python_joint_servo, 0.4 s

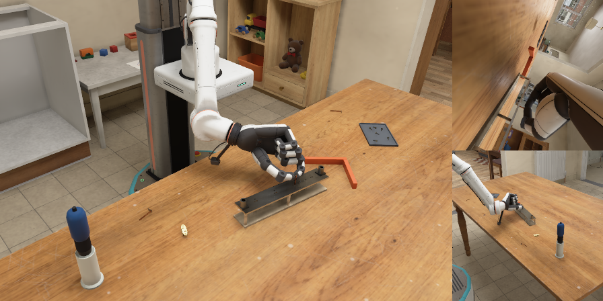R joints 39 46 102 81 79 110, 738 -242 73, 95 -17 -28, 18 98 1, 0, tips 25 58 154, 27 75 157, 10 63 90, -14 61 80, -31 60 72. Torso joints 448. Base. Camera 1224 -973 717, -60 58 -55, 69 73 1
arm.servo_j([0.672, 0.800, 1.782, 1.411, 1.376, 1.915])
arm.gripper.move(0.000)
arm.move_thumb(0.025, 0.058, 0.154)
arm.move_index(0.027, 0.075, 0.157)
arm.move_middle(0.010, 0.063, 0.090)
arm.move_ring(-0.014, 0.061, 0.080)
arm.move_little(-0.031, 0.060, 0.072)
torso.move(0.448)
base.move(0.000, 0.000, 0.000)

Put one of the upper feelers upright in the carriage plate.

arm.servo_j([0.672, 0.802, 1.780, 1.411, 1.376, 1.914])
arm.move_thumb(0.025, 0.063, 0.152)
arm.move_index(0.027, 0.071, 0.156)
